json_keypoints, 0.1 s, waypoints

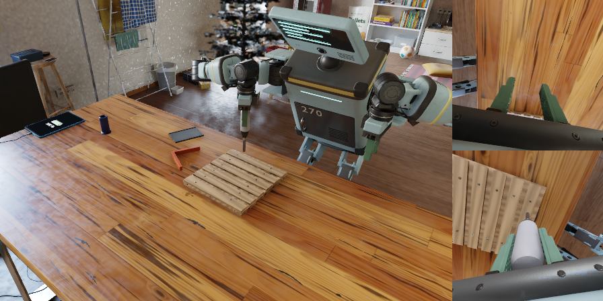R 375 -219 197, 0 1 -100, -88 -48 0, 37. L 432 279 268, 0 0 -100, 100 -4 0, 41. Base. Camera 1400 457 818, -68 -51 -53, -60 80 1
{"right": {"points": [375.5, -219.5, 317.1, 400.2, -204.9, 197.1, 349.9, -232.3, 197.1]}, "left": {"points": [432.4, 279.3, 387.7, 462.7, 277.6, 267.5, 401.2, 279.9, 267.8]}, "base": [0.0, 0.0, 0.000]}

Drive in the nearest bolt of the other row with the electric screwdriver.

{"right": {"points": [374.8, -146.0, 320.8, 394.7, -133.8, 200.8, 353.4, -156.4, 200.9]}, "left": {"points": [432.2, 280.9, 386.5, 462.1, 277.7, 266.3, 400.7, 280.1, 266.7]}, "base": [-0.4, -0.5, 0.000]}
